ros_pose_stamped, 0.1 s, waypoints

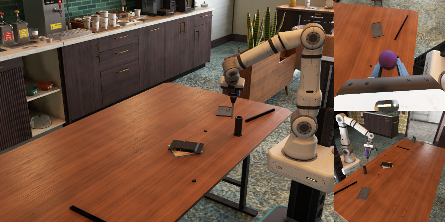R 86 -367 249, -57 -24 -79, -38 92 0, 37. Base. Camera 1685 611 930, -69 -62 -39, -67 74 0
pose: {position: {x: 0.0859, y: -0.3672, z: 0.2494}, orientation: {x: 0.185, y: -0.927, z: 0.063, w: 0.318}}
gripper: {position: 0.0372}
base: {forward: 0.0000, left: 0.0000, turn_left: 0.000}

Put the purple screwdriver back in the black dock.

pose: {position: {x: 0.0376, y: -0.3593, z: 0.2493}, orientation: {x: 0.138, y: -0.935, z: 0.042, w: 0.325}}
gripper: {position: 0.0000}
base: {forward: 0.0000, left: 0.0000, turn_left: -0.001}
